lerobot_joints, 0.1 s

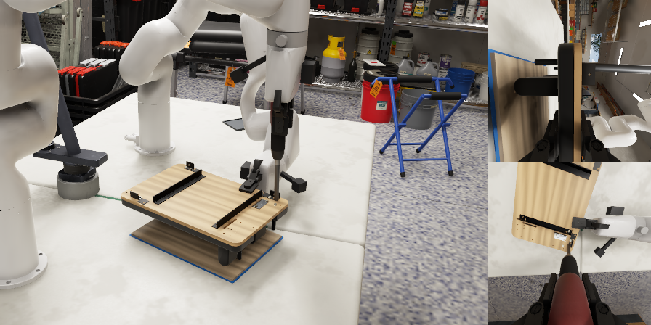R joints -9 10 43 99 -7 71 -143, 513 -61 284, 3 3 -100, 3 100 3, 34. L joints 9 38 7 123 94 82 -72, 445 -21 89, -13 -99 -4, -1 -4 100, 24. Camera 670 -1010 610, -22 89 -40, 96 26 5
{"right_j1.pos": -8.6, "right_j2.pos": 10.1, "right_j3.pos": 42.6, "right_j4.pos": 98.9, "right_j5.pos": -6.6, "right_j6.pos": 71.5, "right_j7.pos": -142.9, "right_grip.pos": 38, "left_j1.pos": 9.0, "left_j2.pos": 37.7, "left_j3.pos": 6.6, "left_j4.pos": 123.2, "left_j5.pos": 94.5, "left_j6.pos": 81.6, "left_j7.pos": -71.6, "left_grip.pos": 27}

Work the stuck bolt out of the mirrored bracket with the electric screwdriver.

{"right_j1.pos": -9.1, "right_j2.pos": 9.4, "right_j3.pos": 41.9, "right_j4.pos": 99.9, "right_j5.pos": -5.2, "right_j6.pos": 70.5, "right_j7.pos": -139.4, "right_grip.pos": 0, "left_j1.pos": 9.4, "left_j2.pos": 37.6, "left_j3.pos": 6.6, "left_j4.pos": 123.4, "left_j5.pos": 94.4, "left_j6.pos": 80.9, "left_j7.pos": -71.5, "left_grip.pos": 0}
